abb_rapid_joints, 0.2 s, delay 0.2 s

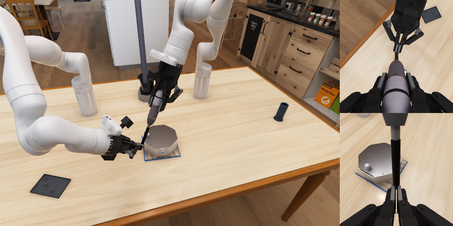R joints -19 56 -33 79 -21 70 119, 525 -133 909, -32 70 -64, 91 41 -1, 1. L joints 14 24 -30 89 1 46 11, 483 -44 1053, 19 -40 -90, -79 -61 10, 32. Camera 1028 -170 1438, -76 24 -61, 28 96 2
T_ROB_R: MoveAbsJ [-19.1,56.0,-33.2,79.0,-20.8,70.4,119.2], vmax, fine, tool0;
T_ROB_R: g_MoveTo 1.4;
T_ROB_L: MoveAbsJ [13.9,23.6,-30.0,89.1,1.1,46.1,11.0], vmax, fine, tool0;
T_ROB_L: g_MoveTo 32.4;

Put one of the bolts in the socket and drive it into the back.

T_ROB_R: MoveAbsJ [-19.1,56.1,-33.2,79.0,-20.8,70.4,119.3], vmax, fine, tool0;
T_ROB_R: g_MoveTo 16.4;
T_ROB_L: MoveAbsJ [13.8,23.6,-30.1,89.0,1.0,46.3,11.1], vmax, fine, tool0;
T_ROB_L: g_MoveTo 22.4;
